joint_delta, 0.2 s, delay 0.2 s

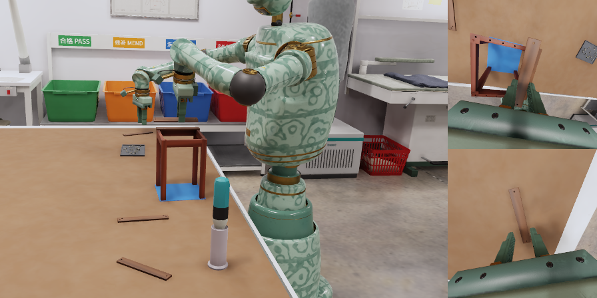R joints 72 58 -80 57 -120 87 -50, 516 -533 59, 0 -1 -100, 39 -92 0, 33. L joints 85 50 -71 120 -124 110 36, 422 168 244, 1 -22 -98, 4 -98 22, 22. Torso joints 312. Base. Camera 604 1670 588, -20 -94 -28, -98 20 5

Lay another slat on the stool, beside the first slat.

L491492475520465503530494 B500500500
